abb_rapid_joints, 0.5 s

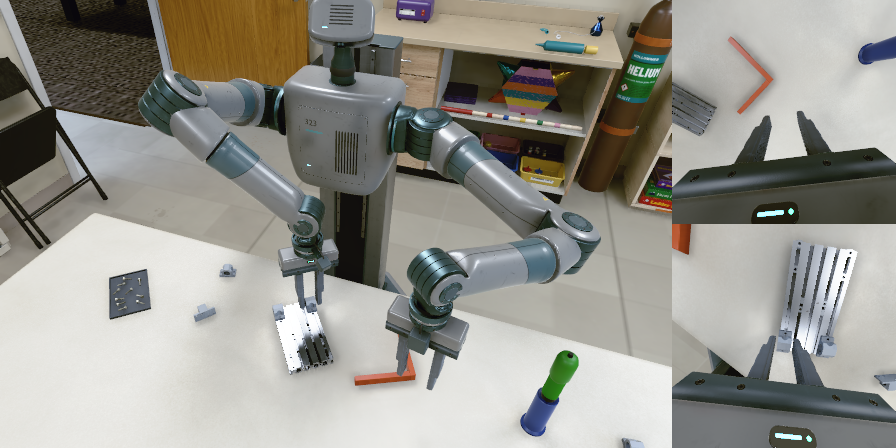R joints 117 -2 -125 114 -75 49 64, 444 63 42, 0 0 -100, 61 -79 0, 31. L joints 82 52 -71 98 -93 103 35, 615 355 129, 0 0 -100, 17 99 0, 49. Torso joints 589. Base. Camera 1135 379 889, -73 -27 -63, -35 94 1
T_ROB_R: MoveAbsJ [116.6,-2.1,-125.0,113.9,-75.1,48.6,64.0], vmax, fine, tool0;
T_ROB_R: g_MoveTo 31.4;
T_ROB_L: MoveAbsJ [82.4,52.5,-71.4,98.4,-93.2,103.0,35.1], vmax, fine, tool0;
T_ROB_L: g_MoveTo 48.6;
Set_torso [588.6];
Set_base [0.0,0.0,0.0];

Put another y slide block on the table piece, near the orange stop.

T_ROB_R: MoveAbsJ [119.1,-0.1,-122.4,114.4,-71.6,51.2,61.6], vmax, fine, tool0;
T_ROB_R: g_MoveTo 46.4;
T_ROB_L: MoveAbsJ [78.6,62.4,-68.2,108.7,-87.8,99.0,47.7], vmax, fine, tool0;
T_ROB_L: g_MoveTo 43.6;
